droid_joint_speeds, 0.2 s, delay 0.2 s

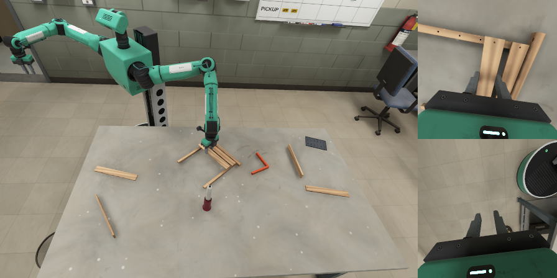R joints 115 67 -108 98 -80 93 -21, 559 -442 253, -1 0 -100, -78 63 0, 29. L joints 70 141 -110 98 103 -56 40, -24 765 50, 0 0 -100, -100 1 0, 37. Torso joints 569. Base. Camera 672 1361 1127, -52 -45 -73, -71 70 8

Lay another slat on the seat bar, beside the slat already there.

[0.00, 0.00, 0.00, 0.00, 0.00, 0.00, 0.00, 0.73, 0.03, -0.04, -0.05, -0.02, -0.02, 0.04, 0.02, 0.75, 0.000, 0.000, 0.000, 0.00]
